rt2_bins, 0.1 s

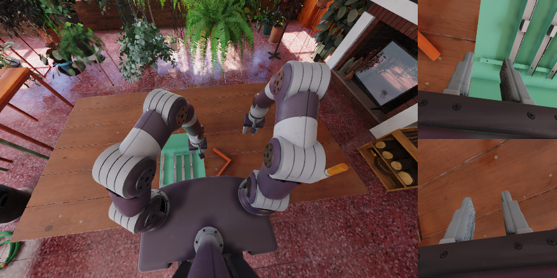R 398 -279 942, -1 0 -100, 25 97 0, 40. L 353 8 848, 0 0 -100, 0 100 0, 41. Base. Camera 9 -12 1589, 49 -6 -87, -12 -99 0

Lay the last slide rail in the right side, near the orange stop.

0 128 128 128 128 128 128 145 128 128 128 128 128 128 145 129 111 128
